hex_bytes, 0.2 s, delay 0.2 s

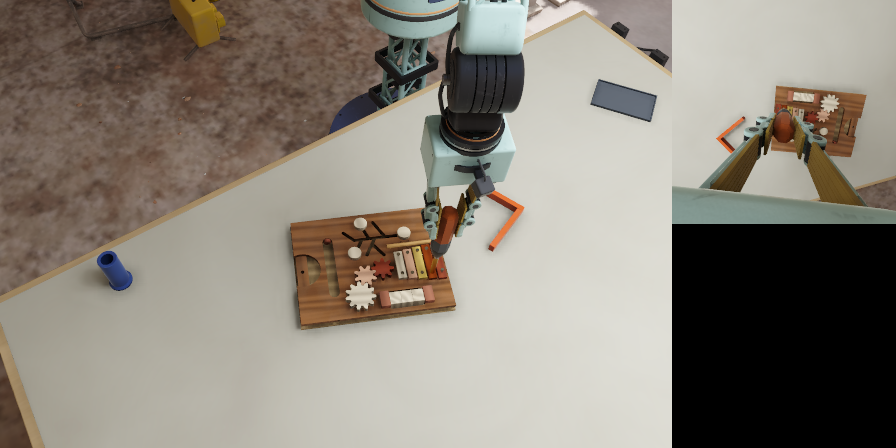R 184 884 582, 0 100 0, -100 0 -9, 33. Base. Camera 1103, -1 83 55, 100 1 0

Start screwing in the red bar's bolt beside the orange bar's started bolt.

800800800800800800FFF800800800
